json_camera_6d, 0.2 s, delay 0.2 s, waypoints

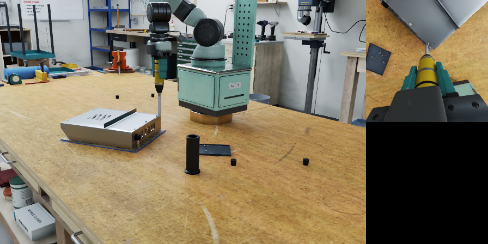R -89 -180 1364, -1 96 29, -58 -24 78, 36. Camera 1217, 1 -96 -29
{"arm": {"position": [-0.089, -0.180, 1.364], "rotation": [-0.818, 0.160, -0.553, -0.576, -0.243, 0.781], "gripper": 0.036}}

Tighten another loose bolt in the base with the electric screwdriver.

{"arm": {"position": [-0.091, -0.180, 1.364], "rotation": [-0.817, 0.165, -0.552, -0.576, -0.231, 0.784], "gripper": 0.026}}
